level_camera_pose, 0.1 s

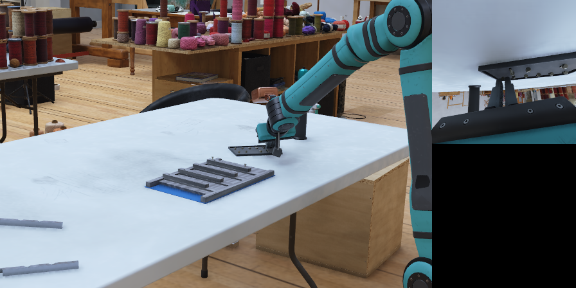R 186 552 2168, -7 61 79, -98 12 -18, 6. Base. Camera 572, 1 25 97, 100 -2 0
R546638792493561579402512482006 B500500500

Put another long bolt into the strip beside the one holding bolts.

R546637792493561579402512482000
